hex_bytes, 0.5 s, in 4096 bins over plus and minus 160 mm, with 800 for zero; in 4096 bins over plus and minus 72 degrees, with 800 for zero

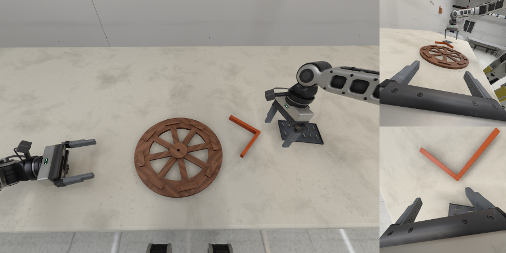R 299 476 339, -11 98 -17, -17 15 97, 106. L -308 482 241, 96 11 27, 27 0 -96, 109. Base. Head 0 53. Camera 548, 0 80 60, 100 0 0

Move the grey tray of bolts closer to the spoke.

2C291981973677496408680080080080080080002A800800800800800
